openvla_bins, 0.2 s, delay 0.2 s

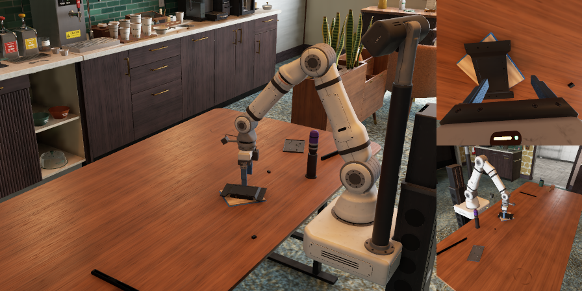R 111 121 1953, 3 93 38, 25 -37 89, 94. Base. Camera 930, 0 -92 -39

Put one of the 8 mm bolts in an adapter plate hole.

142 112 157 126 130 119 98 128 128 128
